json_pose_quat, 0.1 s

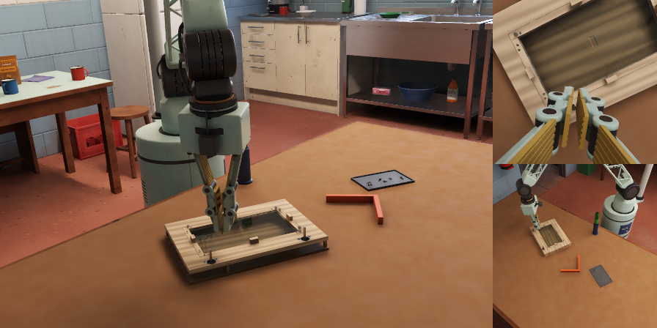R -41 -731 104, 2 8 -100, 87 -50 -2, 6. Base. Camera -255 -1656 574, 26 90 -35, 95 -30 -5
{"arm": {"position": [-0.041, -0.731, 0.104], "rotation": [0.029, -0.864, -0.501, -0.030], "gripper": 0.006}, "base": [0.000, 0.000, 0.000]}

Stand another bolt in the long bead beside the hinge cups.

{"arm": {"position": [-0.079, -0.745, 0.098], "rotation": [0.002, -0.870, -0.494, 0.004], "gripper": 0.000}}
